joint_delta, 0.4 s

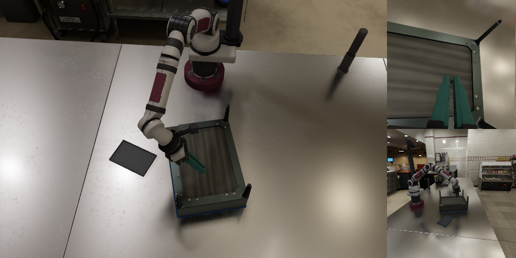R joints 14 50 73 16 80 19, 506 20 138, 8 58 -81, 95 19 23, 6. Camera 981 36 1108, -54 -5 -84, -8 100 0

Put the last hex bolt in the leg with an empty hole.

R483541488634533545494
